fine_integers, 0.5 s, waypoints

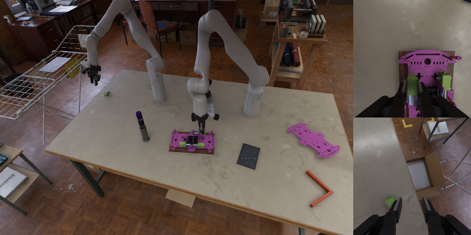R 138 -829 890, 25 -18 -95, -31 -94 10, 41. L 359 72 836, -1 8 -100, 98 19 1, 18. Camera 1136 250 1712, -66 -28 -69, -32 94 -8
13774,-82916,89047,29320,-4506,4158,4149,35877,7186,83562,-19670,-23731,-858,1812

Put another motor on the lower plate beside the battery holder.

7875,-78196,85793,31030,2179,5484,4150,35888,7190,83619,-19674,-23738,-851,879
